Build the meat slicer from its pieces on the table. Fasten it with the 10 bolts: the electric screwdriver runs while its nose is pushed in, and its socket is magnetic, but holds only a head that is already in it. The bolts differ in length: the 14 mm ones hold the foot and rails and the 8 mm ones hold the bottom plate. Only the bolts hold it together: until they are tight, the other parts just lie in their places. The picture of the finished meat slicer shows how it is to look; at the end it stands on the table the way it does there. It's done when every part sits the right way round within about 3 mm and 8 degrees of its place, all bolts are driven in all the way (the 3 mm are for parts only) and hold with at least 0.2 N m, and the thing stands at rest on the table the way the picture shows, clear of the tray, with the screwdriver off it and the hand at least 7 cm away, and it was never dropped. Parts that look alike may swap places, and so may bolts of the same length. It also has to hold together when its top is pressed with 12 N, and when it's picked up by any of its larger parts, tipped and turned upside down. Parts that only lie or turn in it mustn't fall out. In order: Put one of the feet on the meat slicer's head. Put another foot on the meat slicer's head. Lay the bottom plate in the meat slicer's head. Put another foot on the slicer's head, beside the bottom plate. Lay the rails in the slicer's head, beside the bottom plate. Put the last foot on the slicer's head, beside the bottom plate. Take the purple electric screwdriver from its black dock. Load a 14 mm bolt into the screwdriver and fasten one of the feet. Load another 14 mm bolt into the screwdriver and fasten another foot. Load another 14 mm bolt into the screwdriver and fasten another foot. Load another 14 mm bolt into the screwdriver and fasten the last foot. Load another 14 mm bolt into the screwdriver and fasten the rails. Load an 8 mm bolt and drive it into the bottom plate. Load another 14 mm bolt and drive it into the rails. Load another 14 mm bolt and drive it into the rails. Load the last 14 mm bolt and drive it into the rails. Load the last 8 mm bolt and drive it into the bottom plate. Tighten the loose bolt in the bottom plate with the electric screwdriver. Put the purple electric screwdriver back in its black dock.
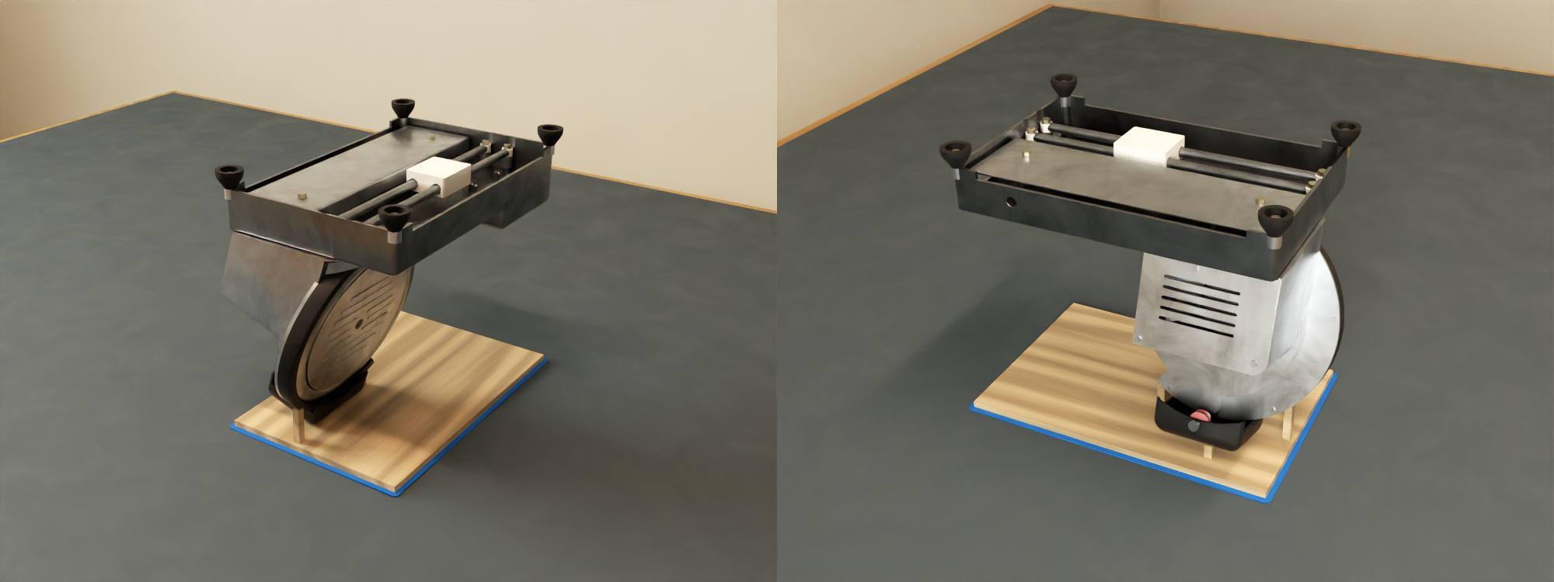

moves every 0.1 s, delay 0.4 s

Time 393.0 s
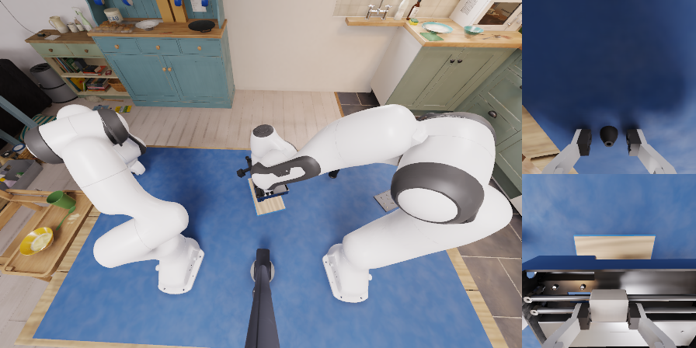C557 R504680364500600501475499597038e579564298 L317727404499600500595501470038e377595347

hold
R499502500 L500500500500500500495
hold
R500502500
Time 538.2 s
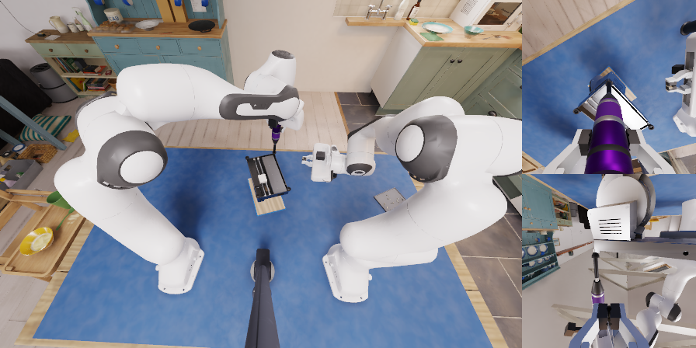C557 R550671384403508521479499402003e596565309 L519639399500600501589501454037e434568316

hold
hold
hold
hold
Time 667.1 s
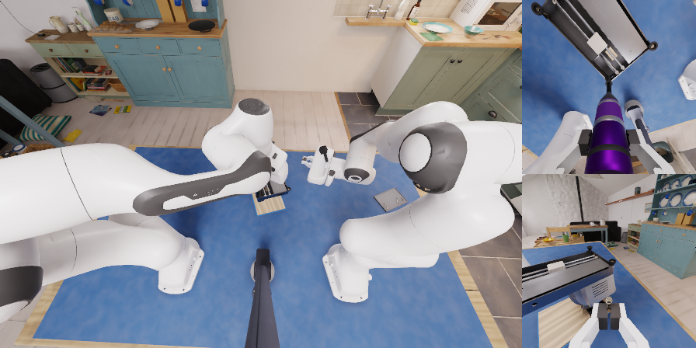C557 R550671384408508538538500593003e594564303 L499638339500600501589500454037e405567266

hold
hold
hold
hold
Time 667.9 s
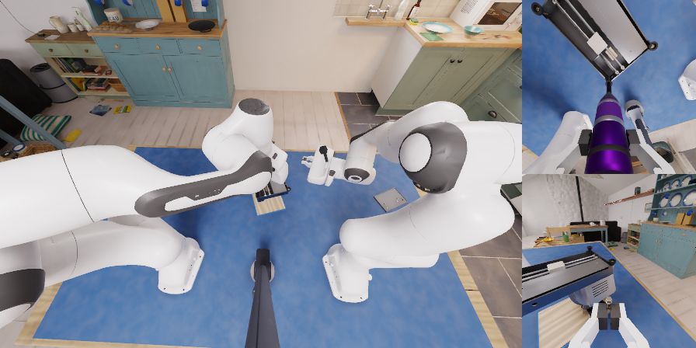C557 R550671384408508538538500593003e594564303 L499638339500600501589500454037e406567265

hold
hold
hold
hold
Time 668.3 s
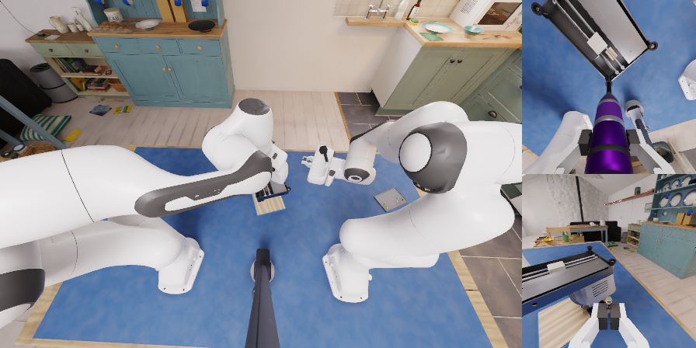C557 R550671384408508538538500593003e594564303 L499638339500600501589500454037e406567265

hold
L500499500
L500491500
L500481501
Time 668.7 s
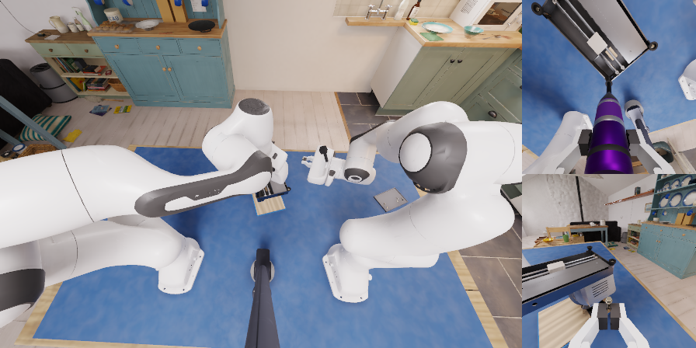C557 R550671384408508538538500593003e594564303 L499638339500600501589500454037e406567265

L506469505
L513466511
L523469520
L532475529
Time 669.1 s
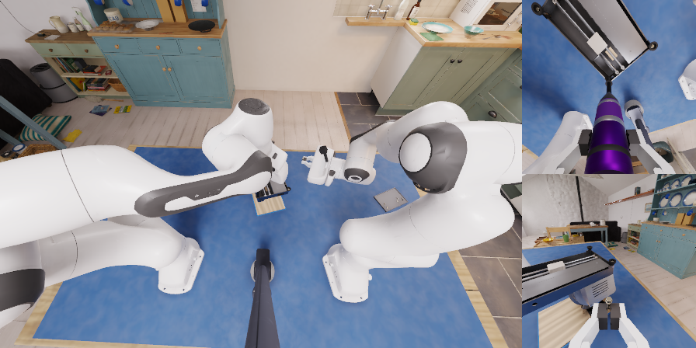C557 R550671384408508538538500593003e594564303 L499638339501600501589500454037e405567265

L538482534
L540487536
L541490536
L541492536
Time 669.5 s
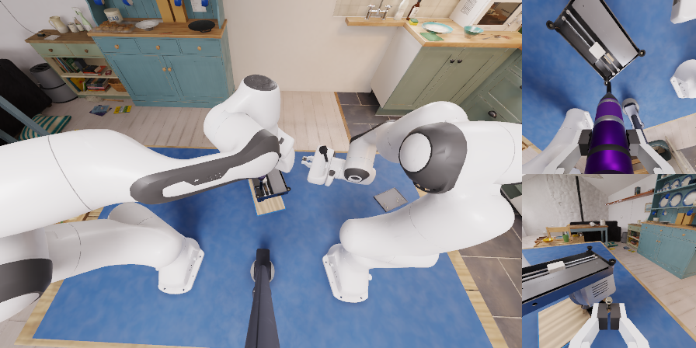C557 R550671384408508538538500593003e594564303 L504625343500600501589500454037e409565269

L541493535
L541494536
L542497536
L541501535
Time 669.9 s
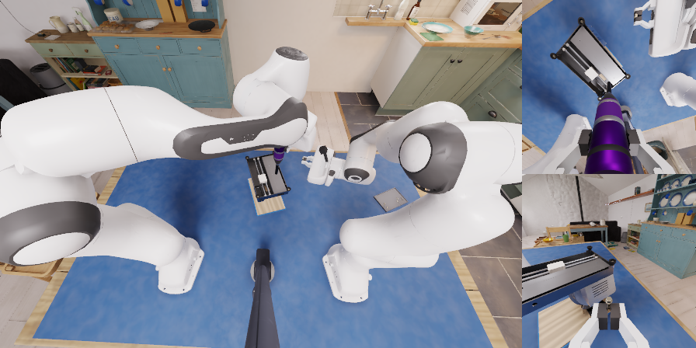C557 R550671384408509538538500593003e594564303 L520619358500600501589501454037e422562288

L537511532
L531519527
L520524517
L509521507
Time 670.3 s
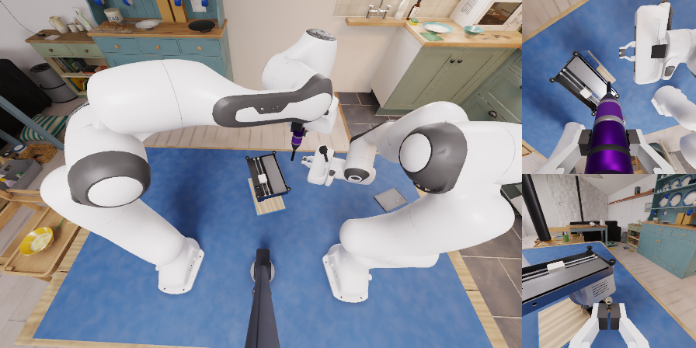C557 R550671384408509538538500593003e594564303 L537617373500600501589501454037e435566309

L502512501
R499500500 L500504499
hold
R500499500
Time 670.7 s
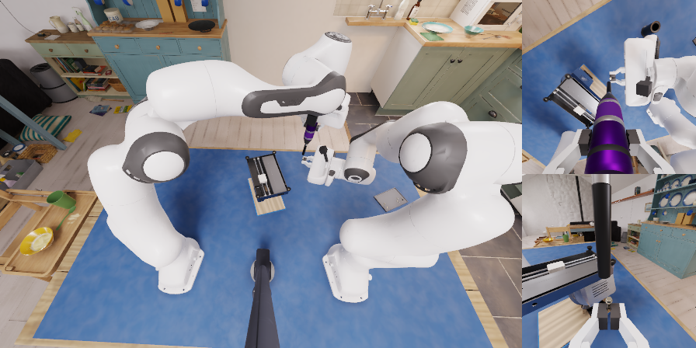C557 R550671384408509538538500593003e594564303 L550624384500600500589501454037e446575324

hold
hold
hold
hold
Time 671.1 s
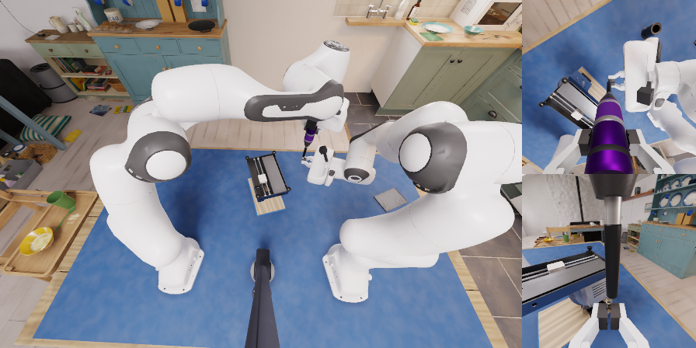C557 R550671384408508538538500593003e594564303 L551627384500600501589500454037e446575324

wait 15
L500500499
L501502498500500501500
L501502498
L500502499
L499501500
L500501500
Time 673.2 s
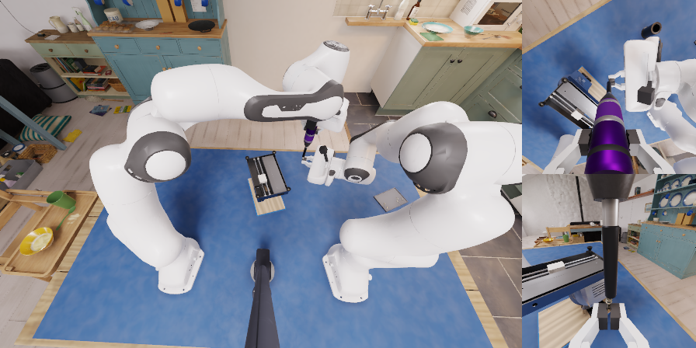C557 R550671384408508538538500593003e594564303 L551627384500600501589500454037e446575324

L500502500
L500504500
L500504500
L500504501
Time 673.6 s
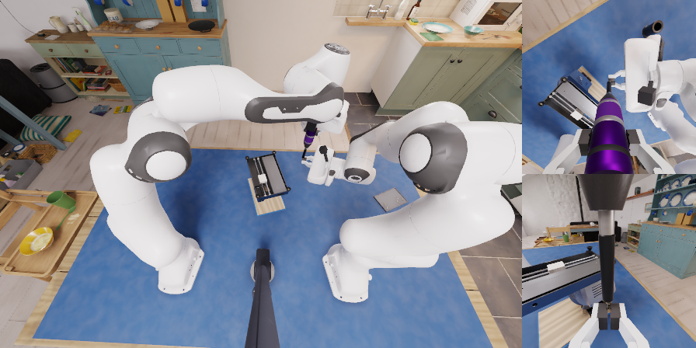C557 R550671384408508538538500593003e594564303 L551629384500600501589501454037e446575324

L500505501
L500505500
L500504500
hold
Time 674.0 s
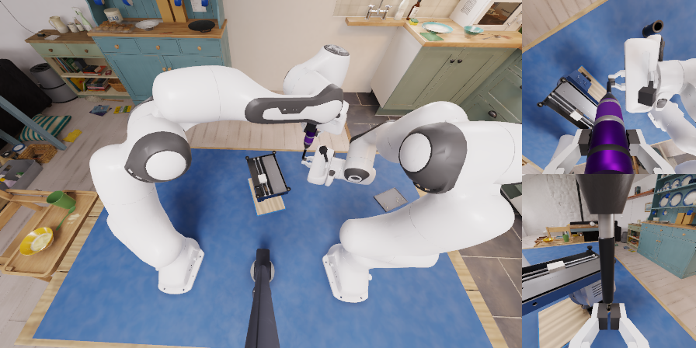C557 R550671384408509538538500593003e594564303 L551629384500600501589501454037e446575324

R500499500 L500501500
L500500500
L500499500
hold
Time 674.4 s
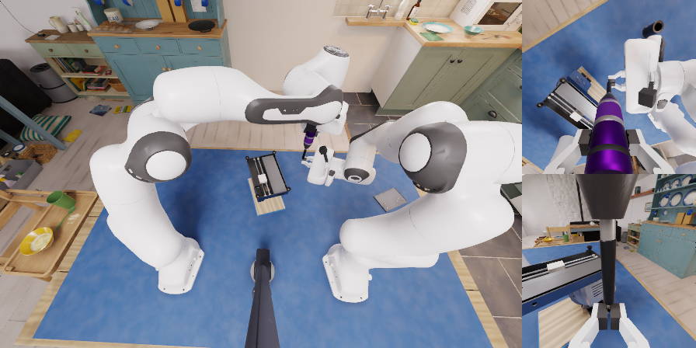C557 R550671384408509538538500593003e594564303 L551630384500600501589501454037e446575324

hold
hold
hold
hold
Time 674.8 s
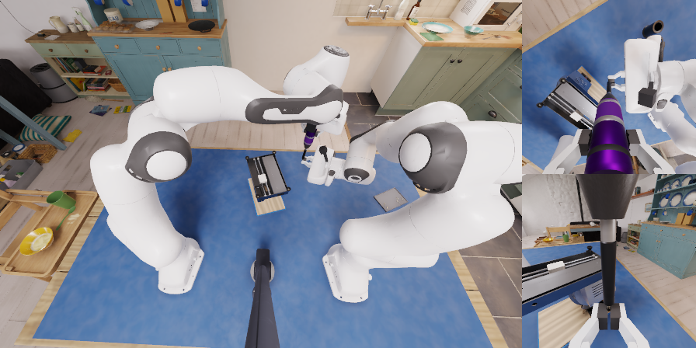C557 R550671384408508538538500593003e594564303 L551630384500600501589501454037e446575324

Le502499496
hold
hold
hold
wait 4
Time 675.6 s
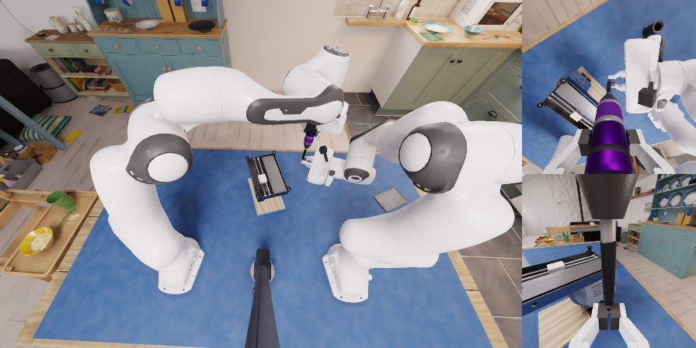C557 R550671384408508538538500593003e594564303 L551630384500600501589501454037e447575323

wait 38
R500500500500500500519
hold
hold
hold
hold
hold
R503500499 L499494500
R512500495 L496485501
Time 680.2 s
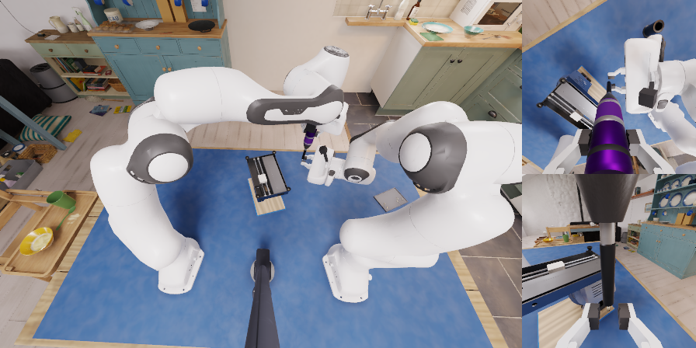C557 R550671384408508538538500593022e594564303 L551630384499600501589501454037e447575323

R524501492498501498500 L489477502
R536505489494503493500 L474476505
R545508489491505490490 L461480507
R550511490489506488500 L453488509
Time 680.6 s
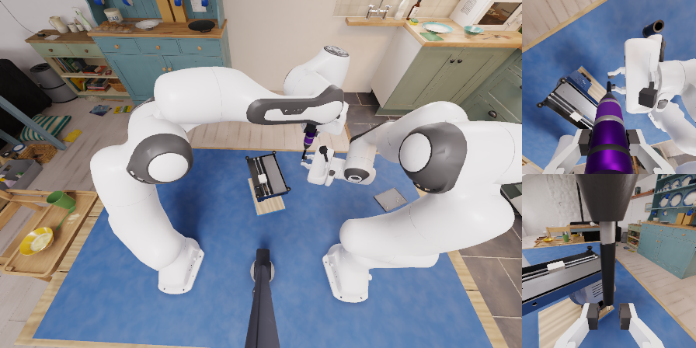C557 R551671384408509538538500593022e594564303 L551630384499600501589501454037e447575323

R552514491488506487500 L450495509
R553515492488506486500 L449499509
R554516492489506486500 L449500509
R554517493489506486500 L450503509
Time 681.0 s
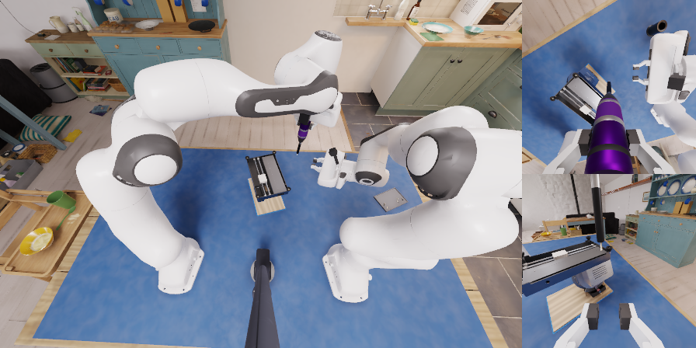C557 R564673380410518540542504591022e595563296 L541621386500600501589501454037e441571319

R554517494488506486500 L451508509
R554517494488507486500 L454515508
R554518494488507486500 L462522506
R554518494488506486500 L477527504
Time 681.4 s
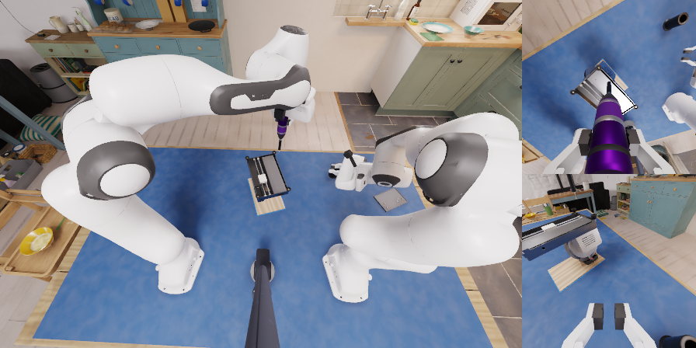C557 R586679376419541543551510586012e596562290 L520621389500600501589501453037e431565309

R554518494488506486500 L490528502
R554517494488507486500 L498524500
R554518493488507486500 L500517500
R554518493488506486500
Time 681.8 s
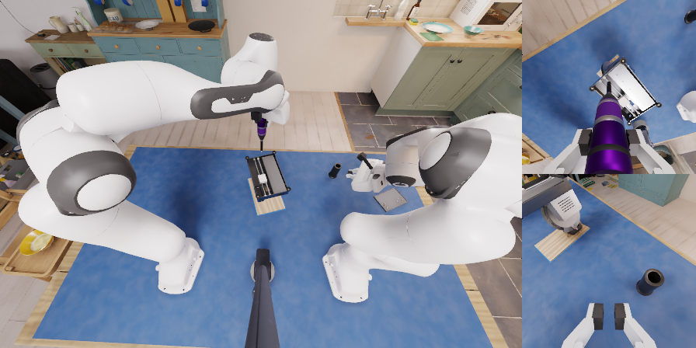C557 R608686373433562541560513579012e599562291 L502627393500600501589500454037e425563301

R554517493489506486500 L500501500
R554517494489506485500
R554518493488507485500
R554520493488507486500
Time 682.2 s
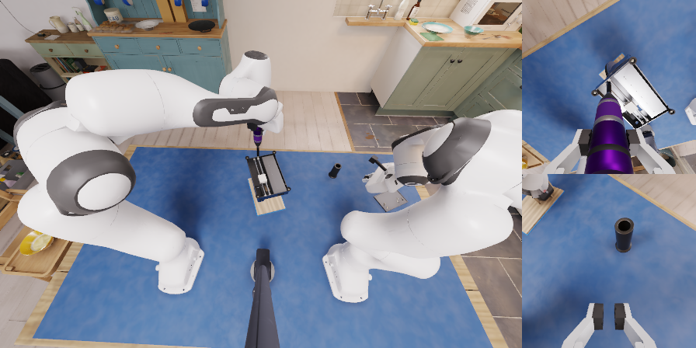C557 R631693370449579535570514571012e603563297 L499637393499600501589501454037e425563301

R553521493488506486500
R552524493488506486500
R549527494489506486500
R543533495489506486500
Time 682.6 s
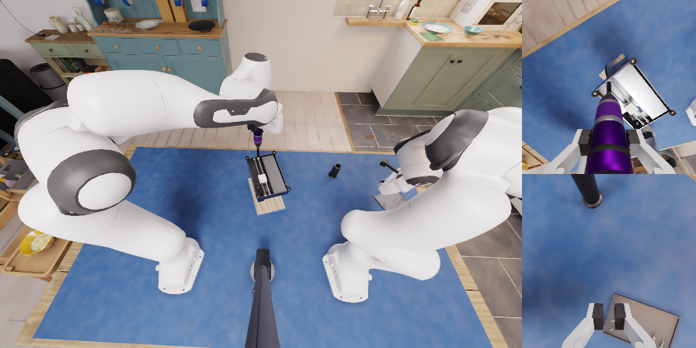C557 R653700367468592524578510562012e610566304 L499638393499600501589501454037e425563301

R533535496490505487500
R519532498493504491500
R508524499497502495500 L500499500
R501513501
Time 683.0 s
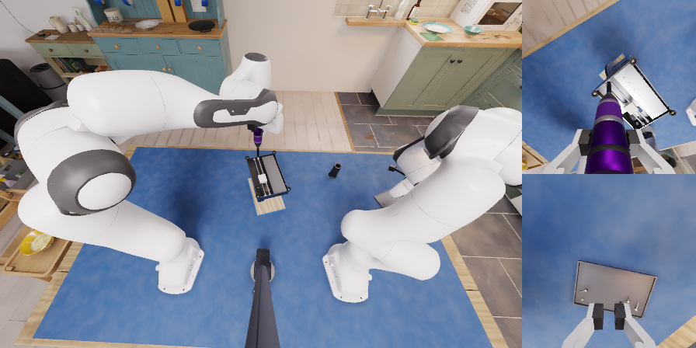C557 R674709364487599510584505554012e619572315 L499638393499600501589501454037e425563301

R500504501500500498500
hold
hold
Re497501503
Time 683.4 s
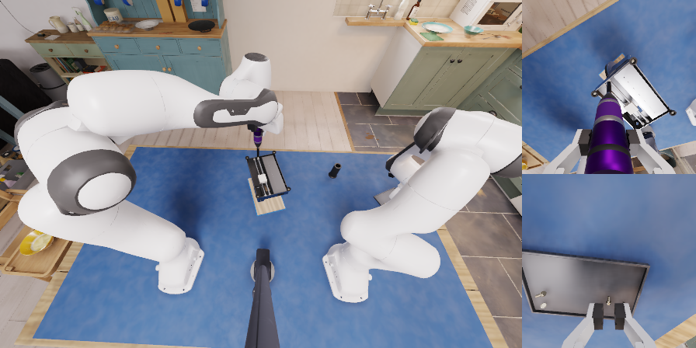C557 R683722363499600500587500548012e625581327 L499638393499600501589501454037e425563301

hold
hold
hold
hold
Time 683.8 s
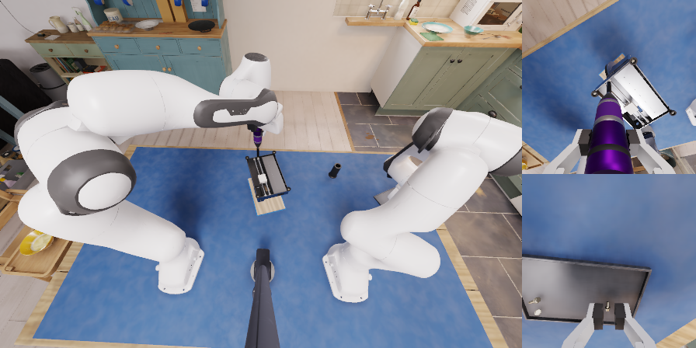C557 R683723363501600500588499548012e625581328 L499638393499600501589501454037e425563301

hold
hold
hold
hold
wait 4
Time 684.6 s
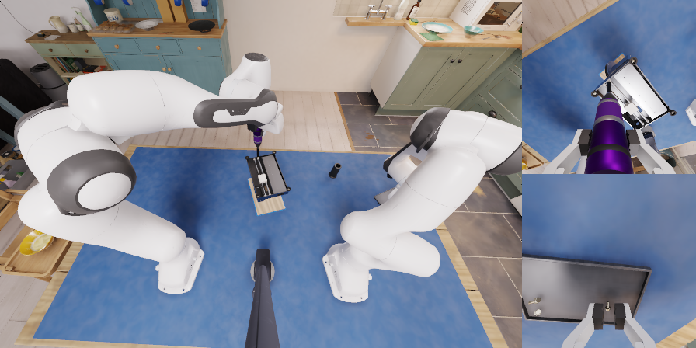C557 R683723363501600500587499548012e624581329 L499638393499600501589501454037e425563301

hold
hold
hold
hold
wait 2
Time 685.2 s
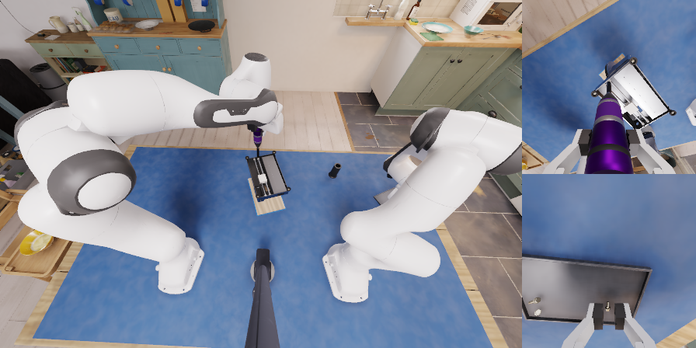C557 R683723363501600500588499548012e624581329 L499638393499600501589501454037e425563301

hold
hold
hold
hold
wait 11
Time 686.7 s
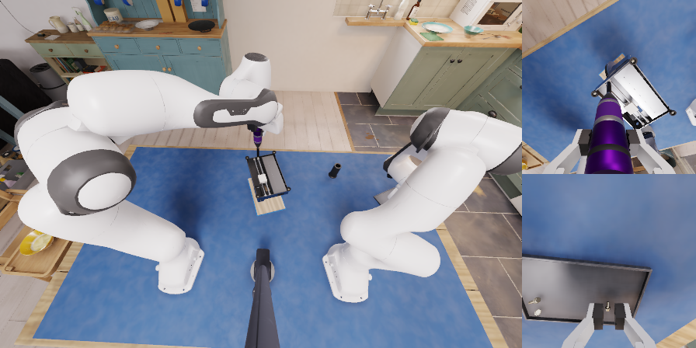C557 R683723363501600500588499548012e624581329 L499638393499600501589501454037e425563301

hold
hold
hold
hold
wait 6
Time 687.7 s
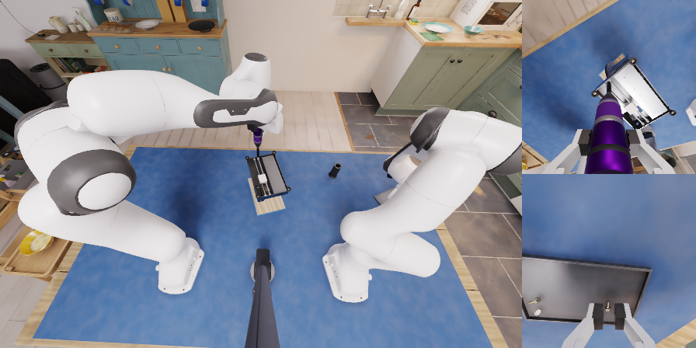C557 R683723363501600500588499548012e624581329 L499638393499600501589501454037e425563301

hold
hold
hold
hold
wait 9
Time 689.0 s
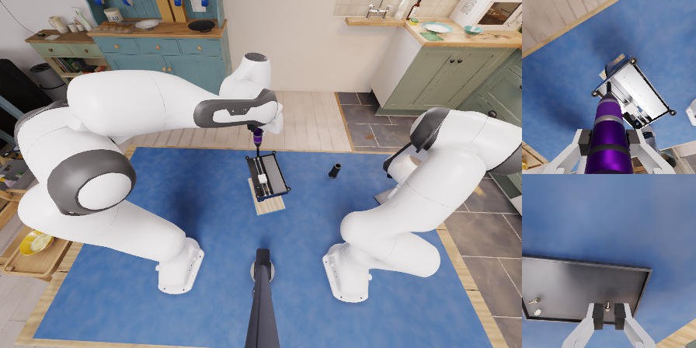C557 R683723363501600500588499548012e624581329 L499638393499600501589501454037e425563301

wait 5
R500501500
R500504499500502501500 L500500500
R500506498499504501500 L501501500
R500506499
R499505500 L500501500
L500501500
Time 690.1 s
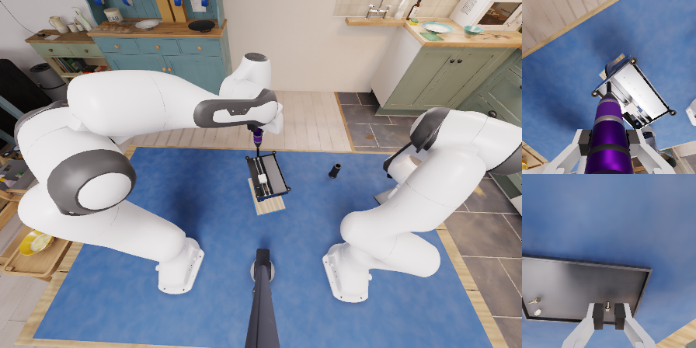C557 R683723363501600500587499548012e624582329 L499638393499600501589501454037e425563301

R500502500 L500502500
R500501500
R500502500
hold
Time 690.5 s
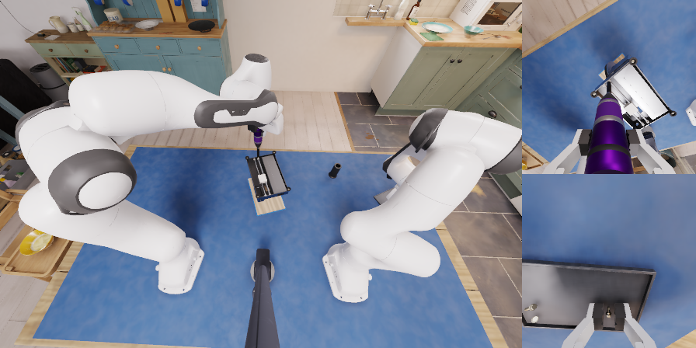C557 R683725363500600499589500545012e625583330 L499638393499600501589501454037e425563302

hold
hold
hold
Re507498493
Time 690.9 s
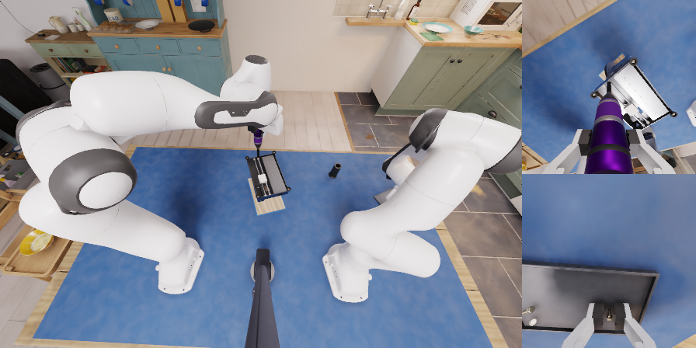C557 R683726363500600499589500545012e626583331 L499639393499600501589501454037e425563302

hold
hold
R499500500
hold
hold
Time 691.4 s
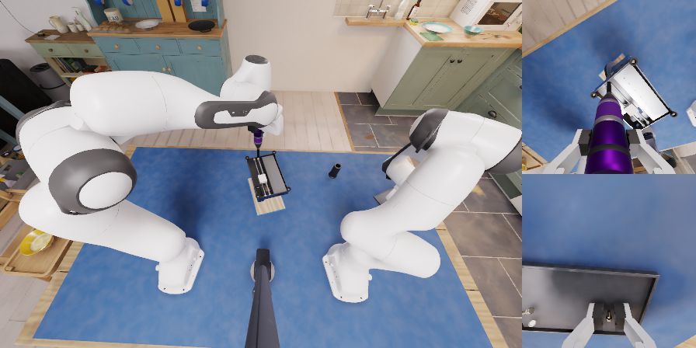C557 R683726363500600499589500545012e627583330 L499639393499600501589501454037e425563302

hold
hold
hold
hold
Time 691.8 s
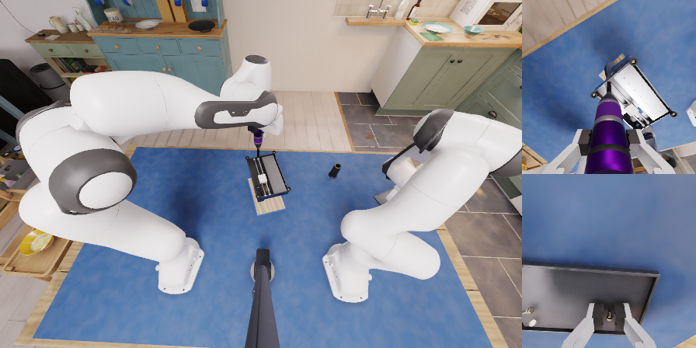C557 R683726363500600499589500545012e627583329 L499639393499600501589501454037e425563302

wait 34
R500500500500500500494 L499500499
L499501499501500500500
L500502499
L500502499
L500502499
L500501500
L500501500
hold
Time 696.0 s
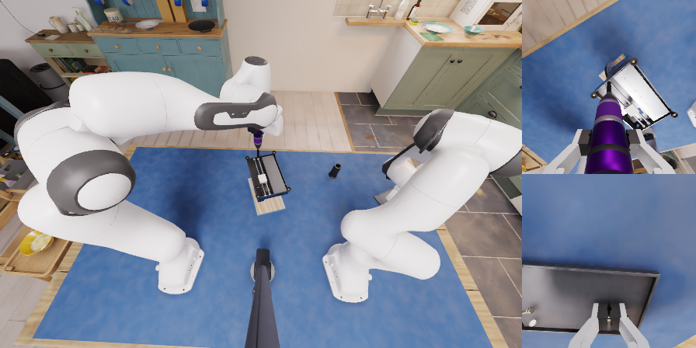C557 R683726363500600499589500545002e627583329 L499640393500600502589501454037e425563301

hold
hold
hold
Re505499495
